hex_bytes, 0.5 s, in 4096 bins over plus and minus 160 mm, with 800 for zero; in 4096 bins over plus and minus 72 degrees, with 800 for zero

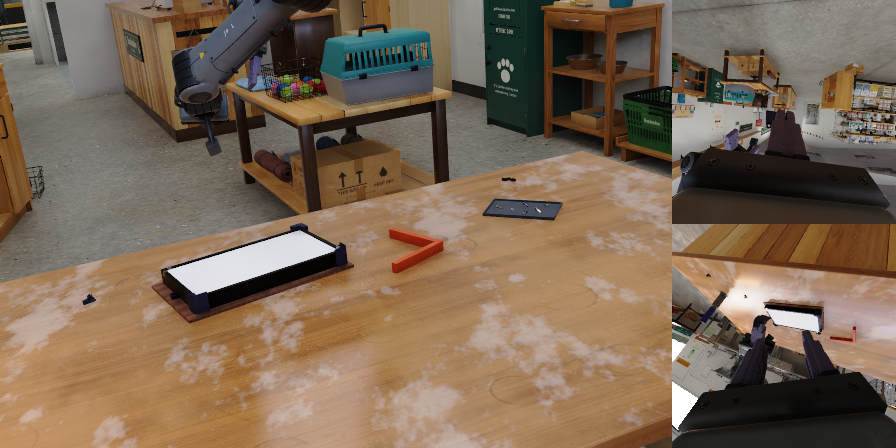R -241 276 1739, -13 70 -70, 81 48 33, 50. L -305 340 1618, -14 43 89, -99 -8 -12, 0. Base. Camera 583, -3 35 94, 100 10 0

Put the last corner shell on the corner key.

7B77959EA7E17A873C77A7336278E993B740870F90800800800
